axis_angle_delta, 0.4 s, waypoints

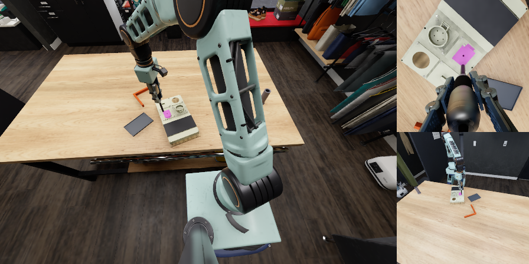R 499 289 933, 0 -1 -100, -96 27 0, 30. Base. Camera -14 128 1427, 50 -5 -86, -9 -100 0

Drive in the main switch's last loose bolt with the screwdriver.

position: -0.1 -0.1 -0.5; rotation: -0.90 0.38 -0.22 0.2; gripper: 1.9
base: 0.0 0.0 0.0
